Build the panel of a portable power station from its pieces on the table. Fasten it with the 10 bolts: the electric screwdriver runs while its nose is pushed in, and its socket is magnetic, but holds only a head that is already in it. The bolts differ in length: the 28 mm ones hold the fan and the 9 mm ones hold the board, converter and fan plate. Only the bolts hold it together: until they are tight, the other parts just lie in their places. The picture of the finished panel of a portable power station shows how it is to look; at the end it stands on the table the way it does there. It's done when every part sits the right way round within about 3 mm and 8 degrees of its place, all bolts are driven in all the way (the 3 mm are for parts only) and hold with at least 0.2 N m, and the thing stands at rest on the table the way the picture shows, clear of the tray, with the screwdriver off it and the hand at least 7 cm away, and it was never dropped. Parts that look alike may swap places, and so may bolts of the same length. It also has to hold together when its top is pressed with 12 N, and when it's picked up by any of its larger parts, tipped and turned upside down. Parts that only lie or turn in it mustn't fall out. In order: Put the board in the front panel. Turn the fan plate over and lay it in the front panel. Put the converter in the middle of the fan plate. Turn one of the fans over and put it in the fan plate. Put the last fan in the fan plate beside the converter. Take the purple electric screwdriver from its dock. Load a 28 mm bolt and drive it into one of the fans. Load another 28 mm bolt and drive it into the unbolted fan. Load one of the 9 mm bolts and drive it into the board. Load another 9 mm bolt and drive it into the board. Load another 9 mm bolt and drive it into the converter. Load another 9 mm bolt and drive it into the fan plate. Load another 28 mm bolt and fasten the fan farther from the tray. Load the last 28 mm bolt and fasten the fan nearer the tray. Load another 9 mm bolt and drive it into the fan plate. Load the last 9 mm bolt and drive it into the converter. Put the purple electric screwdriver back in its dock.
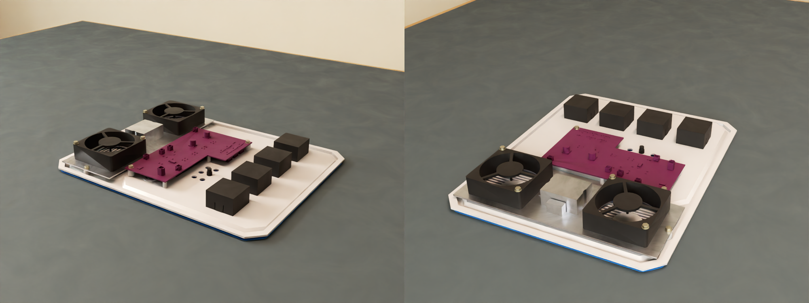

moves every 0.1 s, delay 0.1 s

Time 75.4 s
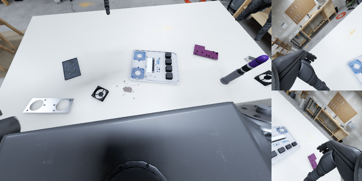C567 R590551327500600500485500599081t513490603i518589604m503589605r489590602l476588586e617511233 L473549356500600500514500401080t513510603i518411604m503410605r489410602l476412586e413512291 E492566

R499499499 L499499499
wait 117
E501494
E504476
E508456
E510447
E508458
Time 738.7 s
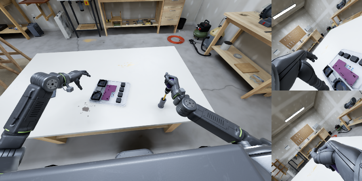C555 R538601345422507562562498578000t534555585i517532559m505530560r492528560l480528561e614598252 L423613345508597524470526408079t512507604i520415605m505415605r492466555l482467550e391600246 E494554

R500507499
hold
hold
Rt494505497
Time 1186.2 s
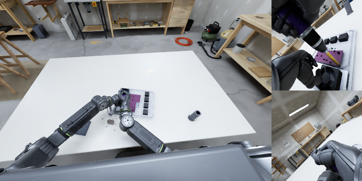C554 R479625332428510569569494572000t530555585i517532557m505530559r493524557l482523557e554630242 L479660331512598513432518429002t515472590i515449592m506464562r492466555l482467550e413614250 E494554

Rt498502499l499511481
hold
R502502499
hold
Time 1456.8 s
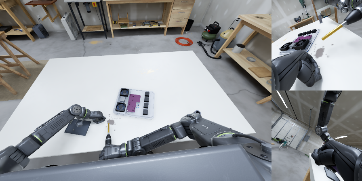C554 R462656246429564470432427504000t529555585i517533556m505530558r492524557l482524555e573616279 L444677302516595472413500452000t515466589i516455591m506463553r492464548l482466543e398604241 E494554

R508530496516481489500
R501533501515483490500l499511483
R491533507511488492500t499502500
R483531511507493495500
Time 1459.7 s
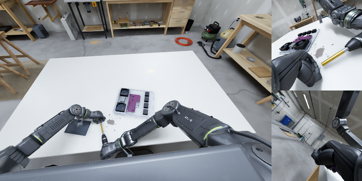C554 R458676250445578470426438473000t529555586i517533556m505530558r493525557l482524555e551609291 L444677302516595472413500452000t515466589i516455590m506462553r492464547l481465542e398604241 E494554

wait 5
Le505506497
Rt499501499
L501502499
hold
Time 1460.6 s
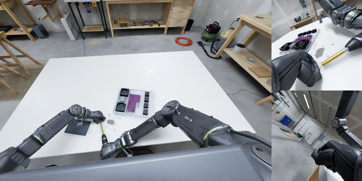C554 R458676250445578470426438473000t529555586i517533556m505530558r493525557l482524555e551609291 L445677302516595472413501452000t515466589i516455590m506463552r492464547l481465542e398604240 E494554

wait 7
Rt500502499
Lt500495499
Rl499511483
hold
hold
hold
hold
Rr499510486
Rt499501499 L501501499
hold
Rl498511484
L501502499
hold
hold
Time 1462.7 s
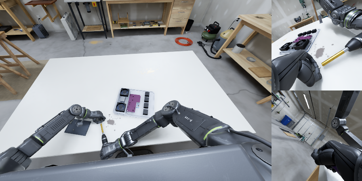C554 R458676250445578470426438473000t530555585i517533556m505530558r493524557l483524555e551609291 L445677302516595472413501452000t515466589i516455591m506463552r492464547l481465542e399605240 E494554

L501501499
hold
Rt499501500
L501502499
hold
hold
L501501499
hold
L501502499
hold
Rt499502499
L501501499
hold
hold
L501502499
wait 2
L501501499
Rm499508486r498510487
hold
L501502499
hold
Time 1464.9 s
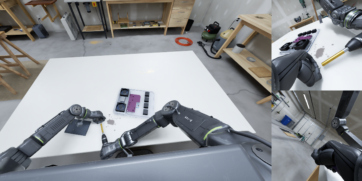C554 R458676250445578470426438473000t530555585i517533556m504530558r492524557l483524555e551609291 L445677302516595472413501452000t515466589i516455591m506463552r492464547l481465542e399605240 E494554

hold
L501501499
Rr499510487
hold
L501502499
hold
hold
L501501499
hold
L501502499
hold
hold
Rl499511484 L501501499
hold
hold
L501502499
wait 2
Rt498501499m500507485 L501501499
Rr499510487 Lt499496498
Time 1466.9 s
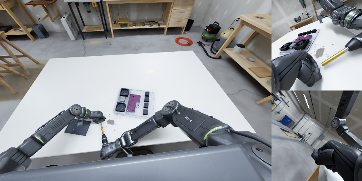C554 R458676250445578470426438473000t529555585i517533556m505530558r492525557l483524555e551609291 L445677302516595472413501452000t515466589i516455591m506463552r492464547l481465542e399605240 E494554

L501502499
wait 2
L501501499
Rt499502500l498511484
R501500500
R501502501
R501505502e498502498 L500500499
R501505503t500502498 L500499499
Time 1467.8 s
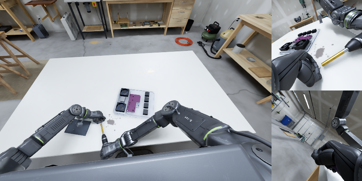C554 R458676250445578470426438473000t529555586i517533556m505530558r493525557l483524555e551609291 L445677302516595472413500452000t515466589i516455591m506463552r492464547l481465542e399605240 E494554

R501504503e500503497
R500503503
R500502502e501503497 L501500499
R500501503
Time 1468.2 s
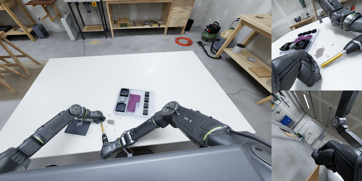C554 R458678251445578470426438473000t530555585i517533556m505530558r493525557l483524555e551609290 L445677301516595472413500452000t515466589i516455591m506463552r492464547l481465542e399605240 E494554

R500501503e501503497
R499500503
R499500503
R499499503
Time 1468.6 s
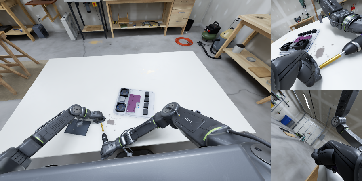C554 R457678252445578470426438473000t530555585i517533556m505530558r493525557l483524555e551610289 L445677301516595472413500451000t514466589i516455591m506463552r492464547l481465542e399605240 E494554

R499499504
R499499504 Lt501496498
R499499504r499510486
R499500504
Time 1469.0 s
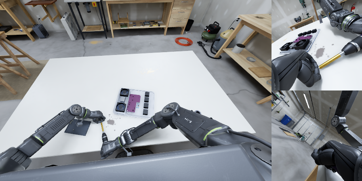C554 R457678253445578471426438473000t530555585i517533556m505530558r493525557l483524555e551610289 L444677302516595472413500451000t514466589i516455591m506463552r492464547l481465542e399605240 E494554

R499500505
R499500505
R499499505
Rt499501500
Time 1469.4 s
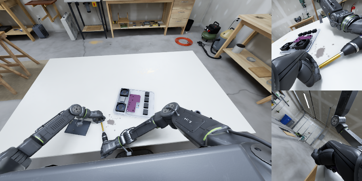C554 R456679254445578471426438473000t530555585i517533556m505530558r493524557l483524555e550610289 L444677302516595472413500451000t514466589i516455591m506463552r492464547l481465542e399605240 E494554

hold
hold
R499498501 Lt502496499
R500497501
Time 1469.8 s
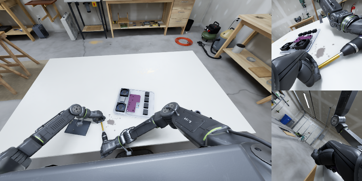C554 R456678254445578472426438473000t530555586i517533556m505530558r493524557l483524555e550610289 L444677302516595472413500451000t514465589i516454591m506463552r492464547l481465542e399605240 E494554

hold
R502498502
hold
R501500502
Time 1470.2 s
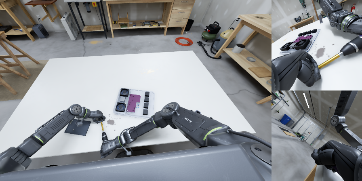C554 R456678254445578471426438474000t530555586i517533556m505530558r493524557l483524555e550610289 L444677302516595472413500451000t514465589i516454591m506463552r492464547l481465542e399605240 E494554

R500501501e497500501 Lt502497499
R500500500t498502499
R501499498e501502499
R502499497
